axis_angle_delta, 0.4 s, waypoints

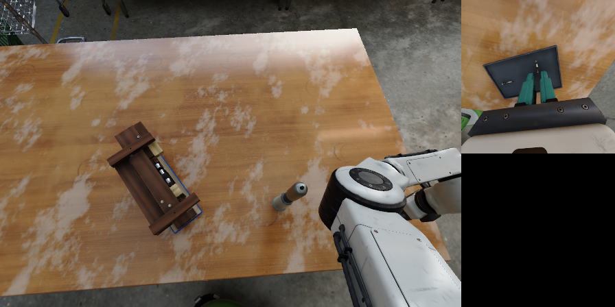R 751 -229 30, 0 0 -100, 73 -68 0, 14. Base. Head 20 68. Camera 496 214 707, 35 13 -93, 34 -94 0

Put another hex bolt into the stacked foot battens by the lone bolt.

position: 0.1 -0.2 -1.1; rotation: -0.39 -0.69 0.61 0.8
